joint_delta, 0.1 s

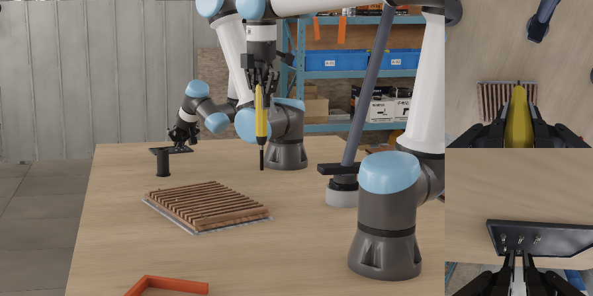R joints -51 24 150 210 103 17, 395 -707 31, 19 -59 -79, 95 30 0, 12. L joints 50 -8 105 97 89 -109, 235 4 296, -2 -1 -100, -36 93 0, 29. Camera 569 1569 539, -14 -96 -23, -99 15 0

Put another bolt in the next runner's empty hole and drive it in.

R500508500508500500500 L500500498498500500491
